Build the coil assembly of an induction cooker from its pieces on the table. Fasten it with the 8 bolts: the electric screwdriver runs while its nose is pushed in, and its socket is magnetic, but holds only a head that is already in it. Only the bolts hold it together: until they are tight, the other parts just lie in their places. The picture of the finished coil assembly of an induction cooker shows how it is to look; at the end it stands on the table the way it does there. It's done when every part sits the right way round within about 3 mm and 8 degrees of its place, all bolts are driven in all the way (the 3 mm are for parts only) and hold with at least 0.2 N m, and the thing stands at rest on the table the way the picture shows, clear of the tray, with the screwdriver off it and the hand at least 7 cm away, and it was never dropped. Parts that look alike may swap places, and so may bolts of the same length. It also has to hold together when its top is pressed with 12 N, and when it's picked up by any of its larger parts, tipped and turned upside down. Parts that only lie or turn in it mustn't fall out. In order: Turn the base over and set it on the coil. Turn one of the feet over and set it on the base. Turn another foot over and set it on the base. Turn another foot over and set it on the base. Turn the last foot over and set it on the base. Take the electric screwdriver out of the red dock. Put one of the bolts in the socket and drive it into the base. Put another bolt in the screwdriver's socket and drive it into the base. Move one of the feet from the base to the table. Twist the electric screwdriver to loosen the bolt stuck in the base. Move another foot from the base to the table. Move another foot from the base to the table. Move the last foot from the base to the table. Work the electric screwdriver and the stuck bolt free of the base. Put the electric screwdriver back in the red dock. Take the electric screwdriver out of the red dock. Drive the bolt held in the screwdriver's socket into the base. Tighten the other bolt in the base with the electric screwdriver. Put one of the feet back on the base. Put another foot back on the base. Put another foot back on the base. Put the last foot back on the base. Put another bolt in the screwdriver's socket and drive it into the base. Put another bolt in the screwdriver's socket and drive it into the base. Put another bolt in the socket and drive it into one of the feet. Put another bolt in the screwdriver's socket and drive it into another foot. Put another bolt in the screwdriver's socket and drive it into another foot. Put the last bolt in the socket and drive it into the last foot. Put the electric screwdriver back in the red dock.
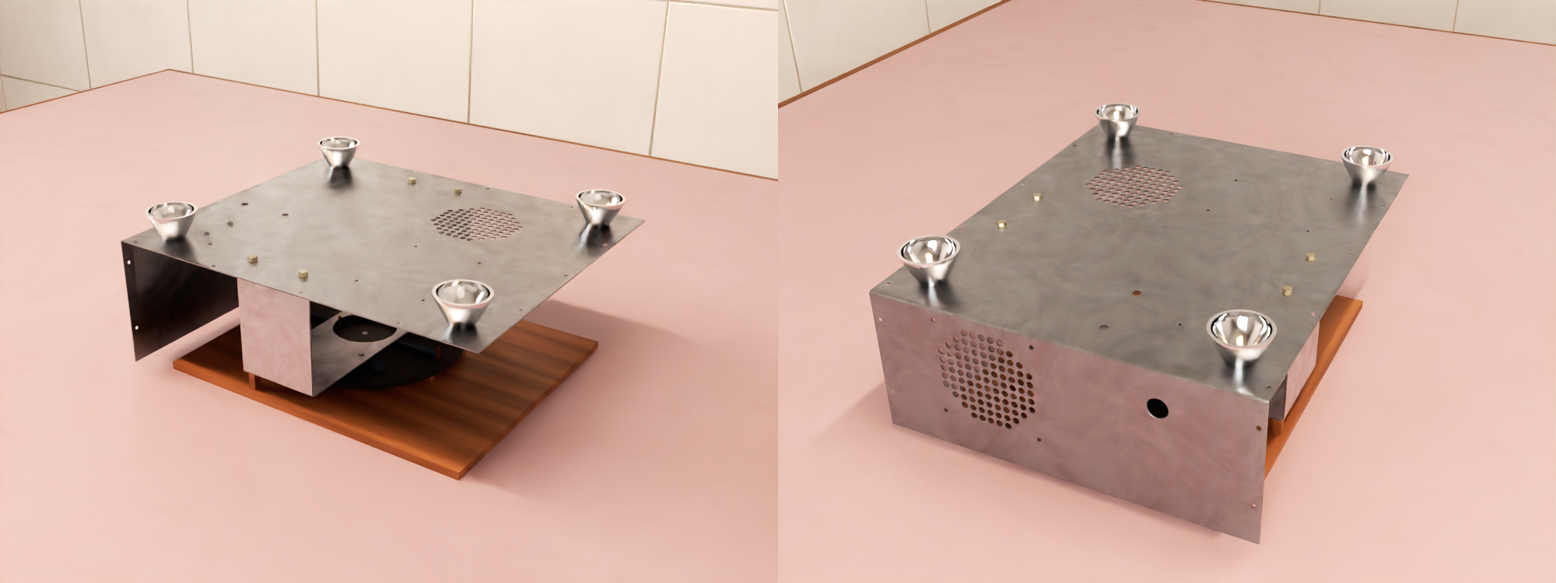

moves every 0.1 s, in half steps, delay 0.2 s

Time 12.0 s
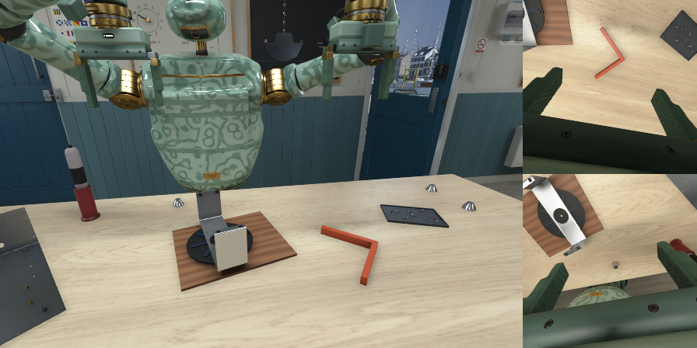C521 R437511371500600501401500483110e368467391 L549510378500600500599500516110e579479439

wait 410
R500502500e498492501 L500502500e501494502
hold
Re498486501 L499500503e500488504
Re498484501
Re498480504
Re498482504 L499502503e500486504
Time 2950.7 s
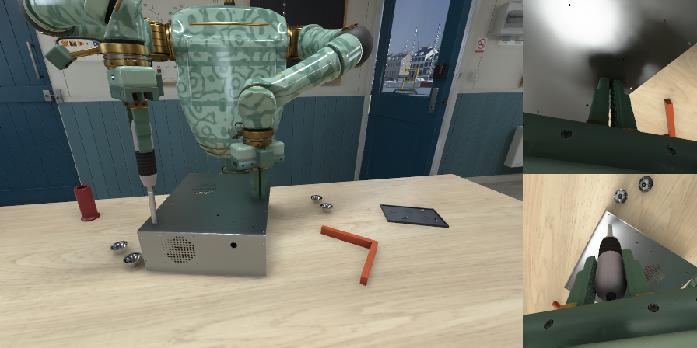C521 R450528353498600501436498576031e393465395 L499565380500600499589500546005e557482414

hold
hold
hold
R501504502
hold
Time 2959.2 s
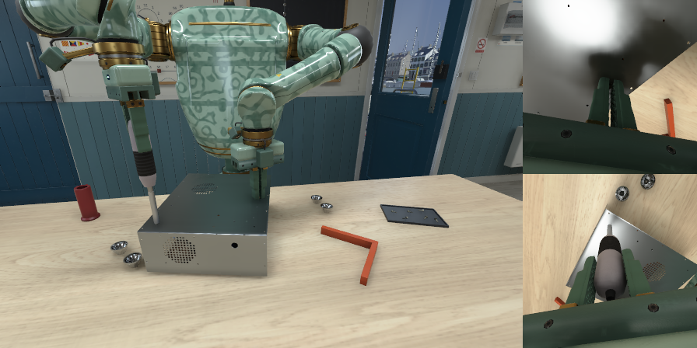C521 R449528353502600501436500577031e391466396 L499565380500600500589500546005e557482414

hold
hold
hold
hold
hold
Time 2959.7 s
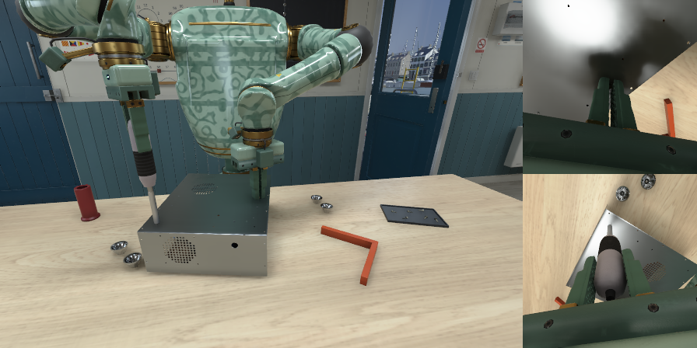C521 R449528353502600501436500577031e391466396 L499565380500600500589500546005e557482414

hold
hold
hold
hold
hold
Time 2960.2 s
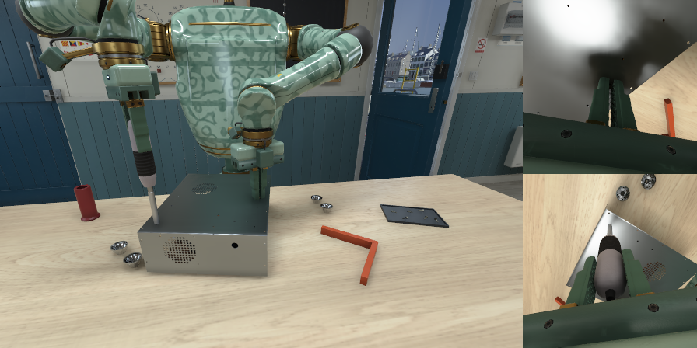C521 R449528353502600501436500577031e391466396 L499565380500600500589500546005e557482414

hold
hold
hold
hold
hold
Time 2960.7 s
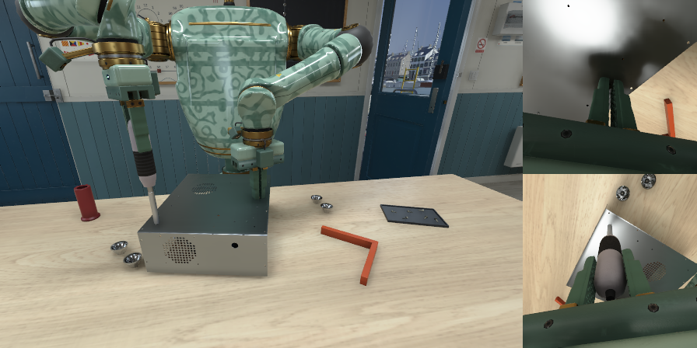C521 R449528353502600502436500577031e391466396 L499565380500600500589500546005e557482414

hold
hold
hold
hold
hold
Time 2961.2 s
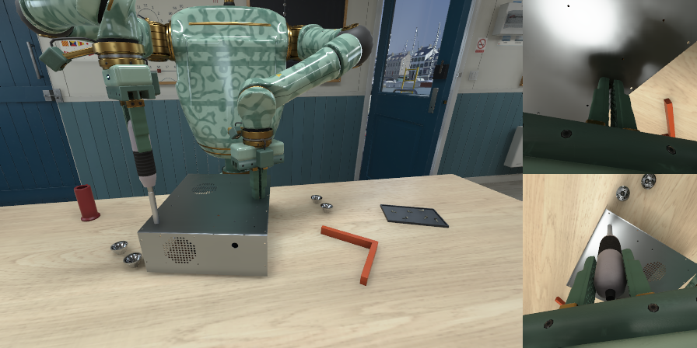C521 R449528353502600501436501577031e391466396 L499565380500600500589500546005e557482414

R503506505504500507515
R503506505504500507513
hold
hold
hold
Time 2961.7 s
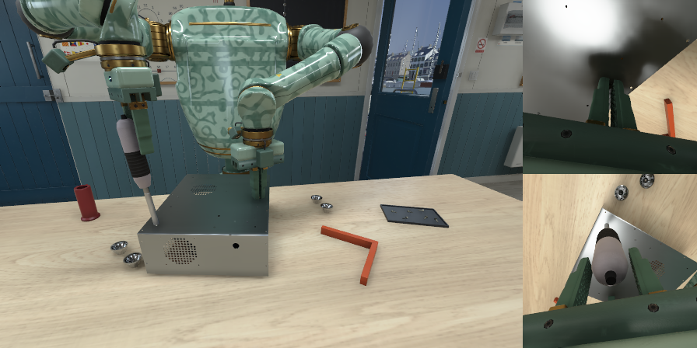C521 R450528353501600502436499577044e392466395 L499565380500600500589500546005e557482414

hold
hold
hold
hold
hold
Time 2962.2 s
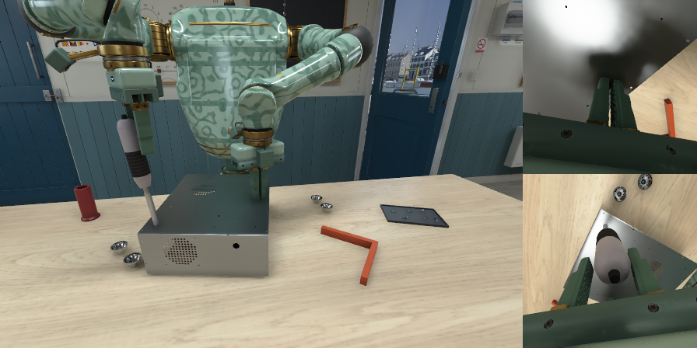C521 R450528353499600503436497577044e393466395 L499565380500600500589500546005e557482414

hold
hold
hold
hold
hold
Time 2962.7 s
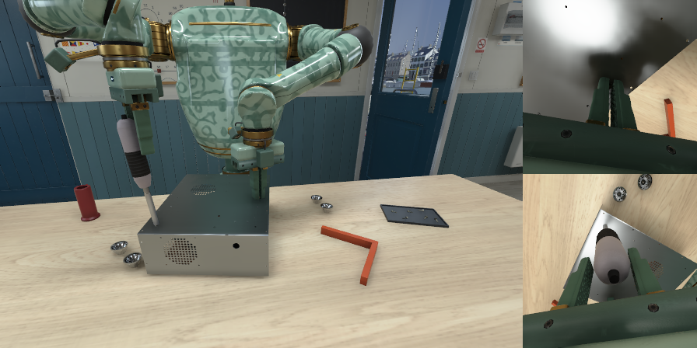C521 R450528353499600503436497577044e393466395 L499565380500600500589500546005e557482414

hold
hold
hold
hold
hold
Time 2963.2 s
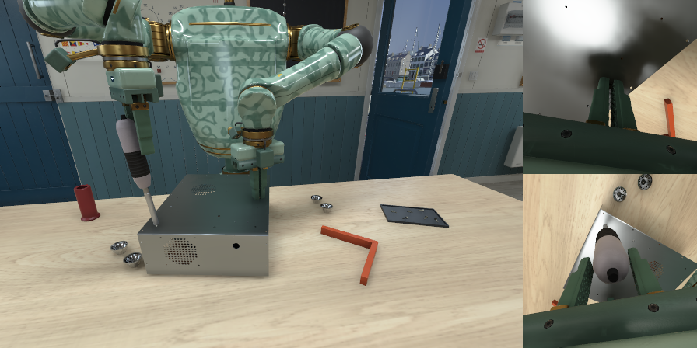C521 R450528353499600503436497577044e393466395 L499565380500600500589500546005e557482414

hold
hold
hold
hold
hold
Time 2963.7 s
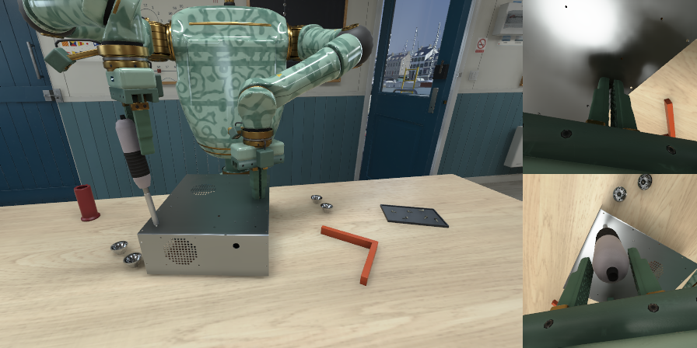C521 R450528353499600503436497577044e393466395 L499565380500600500589500546005e557482414

hold
hold
hold
hold
hold
